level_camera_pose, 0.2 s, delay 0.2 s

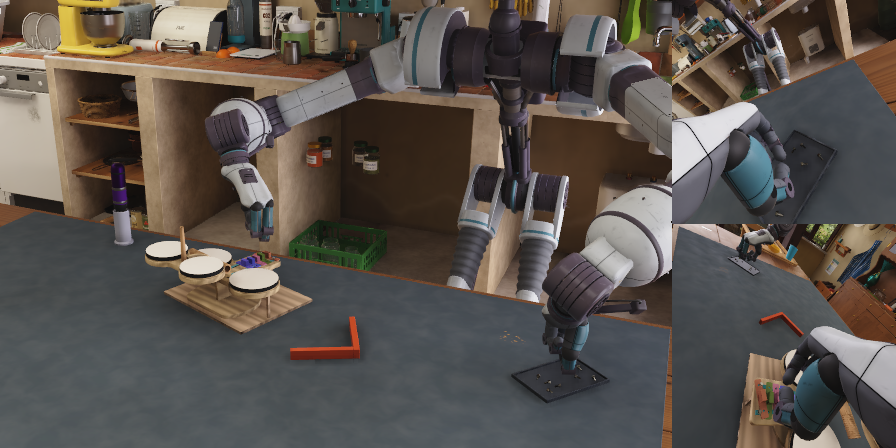R -170 667 1600, 0 100 1, 42 1 -91, 0, tips 25 45 131, 27 71 132, 8 54 90. L 414 758 1229, 4 100 3, -3 3 -100, 0, tips 24 -45 133, 27 -72 136, 9 -54 93. Base. Camera 1547, 0 37 93, 100 0 0
R458667650500600501542501409000t500500500i500500500m500500500 L604689557504600503497503400000t500500500i500500500m500500500 B500500500

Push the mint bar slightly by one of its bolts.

R460670652500600500488500401003t499496502i499504503m500500502 Lm500499499
